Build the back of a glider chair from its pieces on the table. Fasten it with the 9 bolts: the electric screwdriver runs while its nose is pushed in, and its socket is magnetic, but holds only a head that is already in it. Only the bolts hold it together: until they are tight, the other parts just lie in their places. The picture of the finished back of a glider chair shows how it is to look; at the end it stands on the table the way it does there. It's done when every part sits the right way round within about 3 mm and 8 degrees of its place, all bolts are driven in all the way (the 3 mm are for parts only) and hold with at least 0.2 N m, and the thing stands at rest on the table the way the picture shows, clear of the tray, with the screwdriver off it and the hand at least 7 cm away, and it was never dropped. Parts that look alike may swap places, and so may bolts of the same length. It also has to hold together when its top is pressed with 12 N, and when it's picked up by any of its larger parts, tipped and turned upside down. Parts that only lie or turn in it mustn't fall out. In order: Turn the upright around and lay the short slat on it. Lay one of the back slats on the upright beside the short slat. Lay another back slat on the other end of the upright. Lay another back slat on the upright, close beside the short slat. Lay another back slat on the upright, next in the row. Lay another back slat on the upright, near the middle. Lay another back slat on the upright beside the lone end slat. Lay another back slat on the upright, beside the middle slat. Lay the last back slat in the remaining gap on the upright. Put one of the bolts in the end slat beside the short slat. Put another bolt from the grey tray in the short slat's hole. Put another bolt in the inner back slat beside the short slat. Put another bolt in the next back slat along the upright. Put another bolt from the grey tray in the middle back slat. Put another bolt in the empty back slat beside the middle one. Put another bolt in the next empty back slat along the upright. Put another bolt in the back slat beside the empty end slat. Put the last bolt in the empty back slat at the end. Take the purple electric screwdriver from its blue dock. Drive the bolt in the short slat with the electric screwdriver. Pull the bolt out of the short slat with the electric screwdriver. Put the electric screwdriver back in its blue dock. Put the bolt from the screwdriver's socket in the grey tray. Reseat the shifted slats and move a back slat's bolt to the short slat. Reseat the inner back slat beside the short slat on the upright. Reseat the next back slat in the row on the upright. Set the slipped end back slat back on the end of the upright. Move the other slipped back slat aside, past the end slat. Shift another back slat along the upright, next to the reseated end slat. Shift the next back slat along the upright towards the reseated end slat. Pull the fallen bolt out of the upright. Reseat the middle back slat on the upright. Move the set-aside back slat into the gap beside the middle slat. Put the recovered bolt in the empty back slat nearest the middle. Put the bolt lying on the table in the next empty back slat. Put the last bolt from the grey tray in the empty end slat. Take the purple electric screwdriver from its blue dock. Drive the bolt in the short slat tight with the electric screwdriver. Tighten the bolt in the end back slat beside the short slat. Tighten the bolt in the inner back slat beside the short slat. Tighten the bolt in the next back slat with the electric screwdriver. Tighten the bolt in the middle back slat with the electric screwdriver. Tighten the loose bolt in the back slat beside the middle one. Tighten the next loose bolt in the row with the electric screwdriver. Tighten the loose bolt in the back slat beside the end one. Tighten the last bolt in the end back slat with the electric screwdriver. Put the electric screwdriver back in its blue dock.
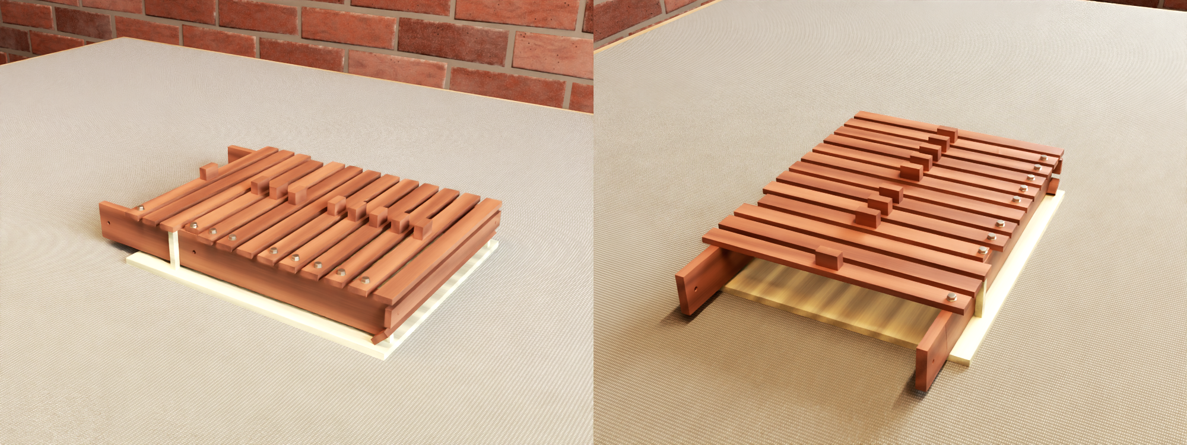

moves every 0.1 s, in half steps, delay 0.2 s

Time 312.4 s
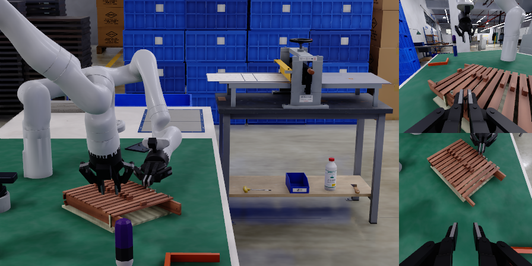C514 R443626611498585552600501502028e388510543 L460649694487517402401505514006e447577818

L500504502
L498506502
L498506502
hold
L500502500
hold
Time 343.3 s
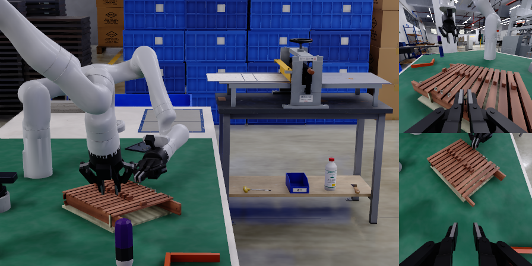C514 R443626611498585552600501502028e388510543 L453649702470517406405503531006e448574815

hold
L500498502
L496498503
hold
L498500500
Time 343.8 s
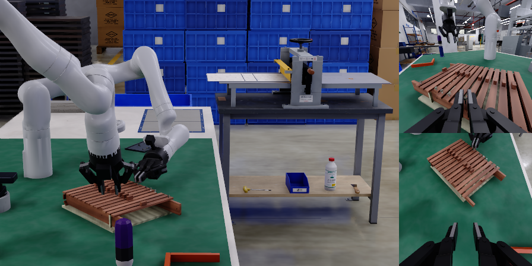C514 R443626611498585552600501502028e388510543 L453649702470517406405503531006e448574815

L500500498
L499500496
L501502496e503498494
L504502497
L504500501
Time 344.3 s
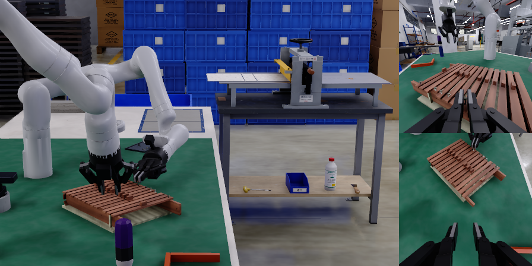C514 R443626611498585552600501502028e388510543 L452649702470517406405503531006e448573815

hold
L500502500
L498504500
L498506500
L498508500
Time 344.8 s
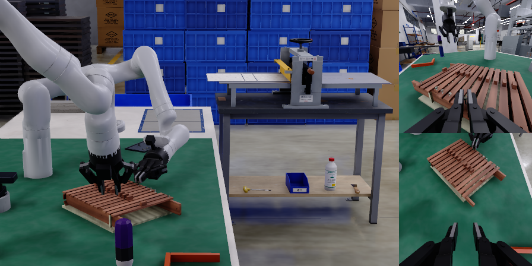C514 R443626611498585552600501502028e388510543 L453649702470517406405503531006e448573814

hold
hold
L500500500
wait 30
L500500500500500500515
L500500500500500500504
hold
hold
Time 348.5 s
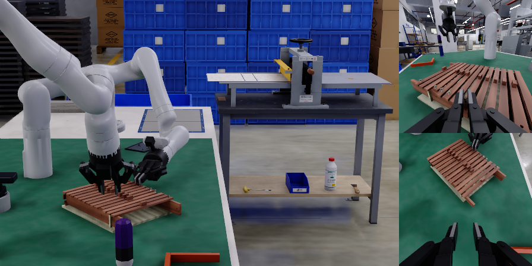C514 R443626611498585552600501502028e388510543 L453650702470517406405503531006e449574814

L503494506
L506482517
L509474533505498505500
L504476544515494524500
L499480551526488541500
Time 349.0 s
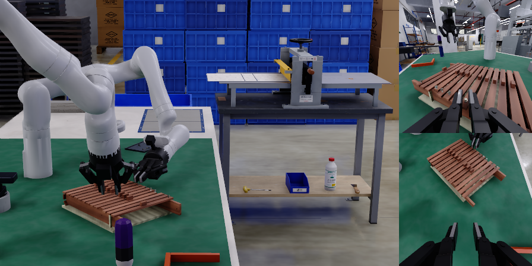C514 R443626611498585552600501502028e388510543 L453649704470517406405503531010e448573815

L497486549533486546500
L493490549533484548500e485416464
L493492549533482548500
L493492553533480548500
L494492555533480546500
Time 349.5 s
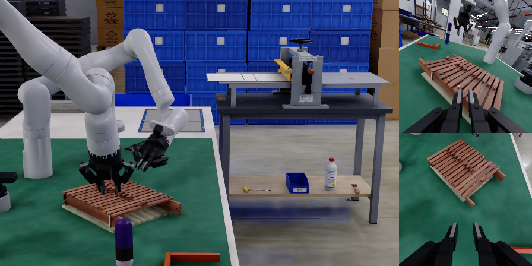C514 R443626611498585552600501502028e388510542 L453644715472527408407470520010e443554812

L492492558533480546500
L494492561532478544500
L497492565532476542500
L497492567532474542500
L495492569532472542500
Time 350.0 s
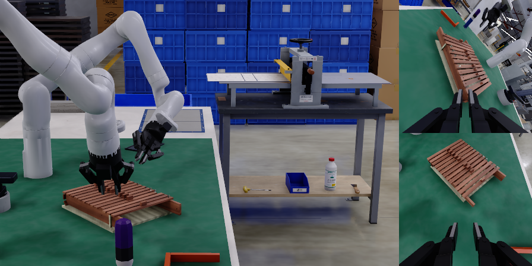C514 R443626611498585552600501502028e388510543 L451641732474544414432429484010e436538806

L494496574532470540500
L493496578534466540500
L495498581534464542500
L496500585534464540500e488476473
L496504587534462538500
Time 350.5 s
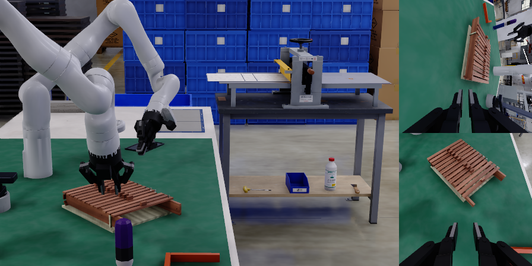C514 R443626611498585552600501502028e388510543 L450639749477558422467420450010e429526800

L498502589533460536500
L494504590533458534500
L490506588533456534500
L492508590533454532500
L495510592530454530500
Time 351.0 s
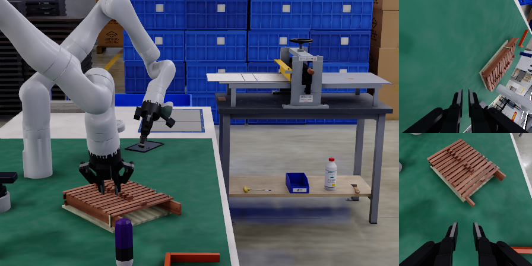C514 R443626611498585552600501502028e388510543 L449639772481573434518436425010e426521795

L495512594532452526500
L495514594532452524500
L493514592532450524500
L493514592529448522500e512508488
L492516590529448518500
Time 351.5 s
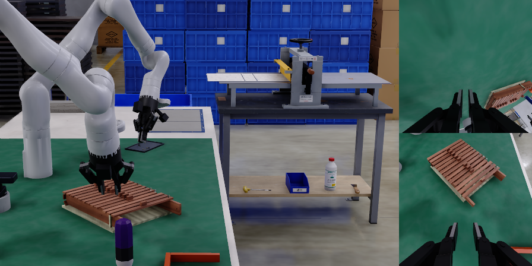C514 R443626611498585552600501502028e388510543 L447642799486586451569473433010e425519793

L490518590529446516500
L490518588530444514500
L490518588530444512500
L492516586528444510500
L489516584527444508500
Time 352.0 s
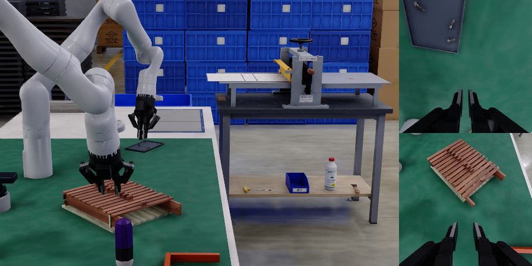C514 R443626611498585552600501502028e388510543 L445646824491595469596500472010e428522792

L487516583527442504500
L487516579527442502500
L488518570524448501500e520518495
L490518560520456497500
L489520540514468498500
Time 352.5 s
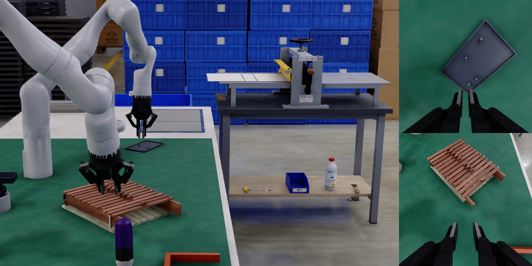C514 R443626611498585552600501502028e388510543 L442650844495599487597507522010e432525792

L493520521508482499500
L499518506504494499500
L498510502
hold
hold
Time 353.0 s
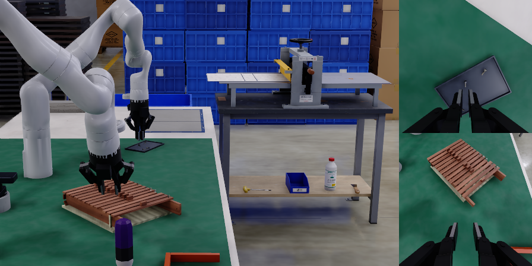C514 R443626611498585552600501502028e388510543 L440655856498600499586502551010e435529793

hold
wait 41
L500502500
L497510505
L493520509500502500500
L493524509
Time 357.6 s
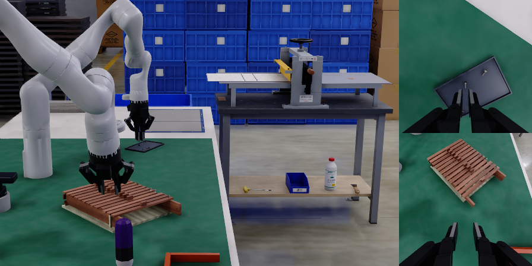C514 R443626611498585552600501502028e388510543 L440656856499600499586501551010e435529793

L497522506
L501518504
L500512502
L500506500
L498504500
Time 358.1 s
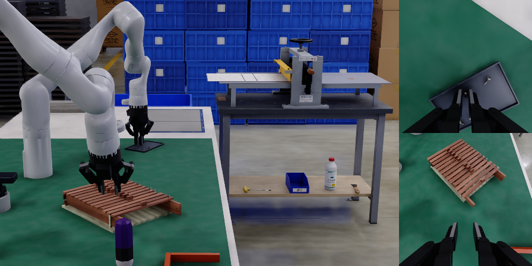C514 R443626611498585552600501502028e388510543 L439661858499600499587502550010e436532797

L500502500
hold
L500502500500500500495
L500502500500500500495
L500502500500500500495
L500502500500500500493
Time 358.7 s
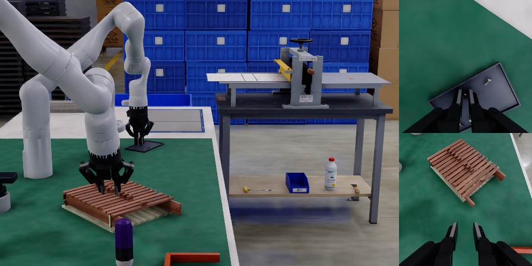C514 R443626611498585552600501502028e388510543 L439662858499600499587501550010e437533797

hold
hold
hold
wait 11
L502494498
L502484498
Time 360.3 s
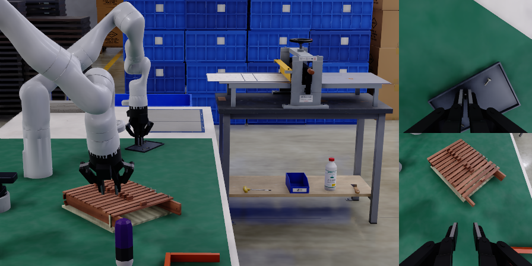C514 R443626611498585552600501502028e388510543 L439662858499600499587501550006e437533797

L508482497
L514494496
L515506494
L508512497
L502510502
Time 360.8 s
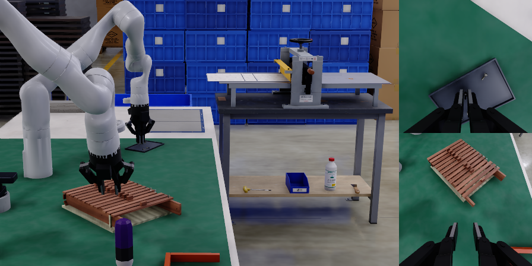C514 R443626611498585552600501502028e388510543 L441660857499600499587502550006e436532795

L500508502500500500514
L500504500500500500504
hold
hold
hold
